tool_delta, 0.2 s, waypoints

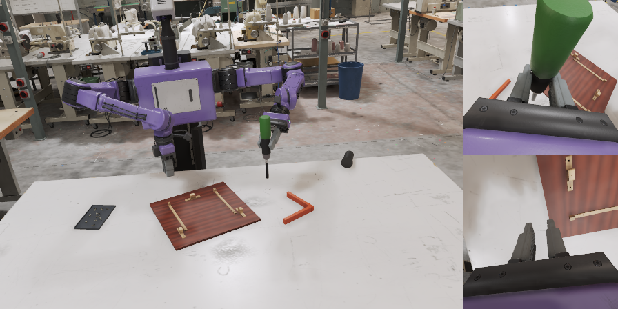R -289 691 1334, -1 100 1, 40 1 -92, 22. L 77 560 1235, -41 50 -76, -88 0 48, 31. Base. Camera 1562, -3 43 90, 100 7 0

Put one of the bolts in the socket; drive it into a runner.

R500500500500500500500 L501500499500500500469 B500500500
